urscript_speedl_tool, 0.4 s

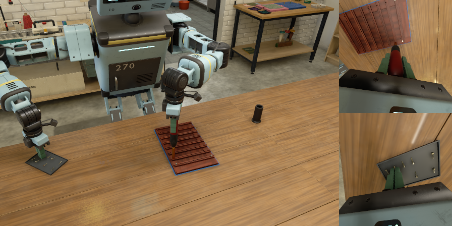R -541 829 873, 0 100 0, 81 0 -58, 2. L 24 658 858, 0 100 0, -14 0 -99, 30. Base. Camera 1604, 1 57 82, 100 -1 0

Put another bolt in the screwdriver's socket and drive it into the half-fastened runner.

speedl(in_tool([0.000, -0.001, -0.007, 0.00, 0.00, 0.00]), a=5) # right
rq_move(255) # right
speedl(in_tool([0.000, 0.001, 0.001, 0.00, 0.00, 0.00]), a=5) # left
rq_move(254) # left
set_base([0.000, 0.000, 0.000])
